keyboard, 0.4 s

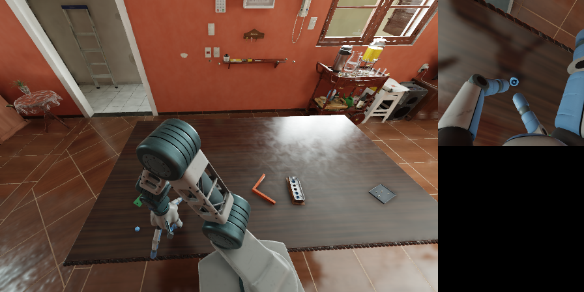R -217 754 276, -1 100 1, -96 -1 29, 17, tips 0 -18 157, 124 0 138, 0 18 158, -124 0 138. Base. Head -11 44. Camera 807, 0 70 72, 100 0 0

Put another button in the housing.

> a5 f24 s4 x1
